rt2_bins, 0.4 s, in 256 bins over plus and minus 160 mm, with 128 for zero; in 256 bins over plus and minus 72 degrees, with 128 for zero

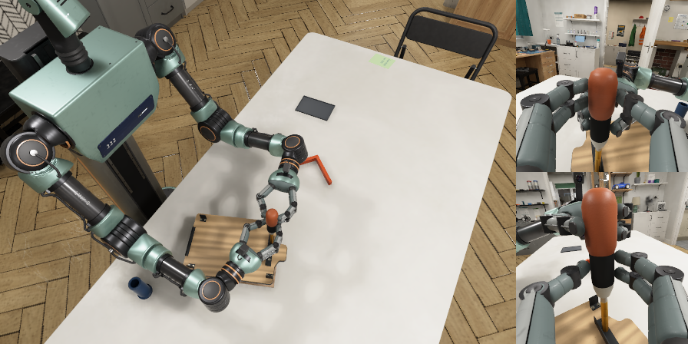R 618 -23 206, 13 99 -2, 99 -13 0, 28, tips 0 -23 145, 12 22 147, -12 22 146. L 619 -8 254, 21 -98 0, -98 -21 2, 27, tips 0 23 145, 12 -22 146, -12 -22 146. Base. Camera 833 -365 1088, -32 46 -83, 86 51 -5

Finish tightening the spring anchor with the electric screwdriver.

0 128 128 129 128 128 128 166 128 122 128 128 134 128 128 134 128 128 128 129 128 128 128 230 128 128 128 128 128 128 128 128 128 128 128 128
